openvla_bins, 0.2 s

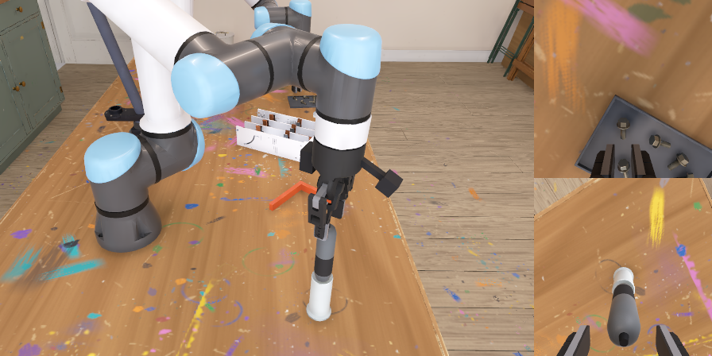R 102 64 694, -2 82 57, -51 49 -71, 56. L 112 -344 1593, 0 83 56, 83 -31 47, 14. Camera 1437, 0 -83 -56

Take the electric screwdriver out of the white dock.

128 145 139 128 128 128 169 128 128 128 128 128 128 43
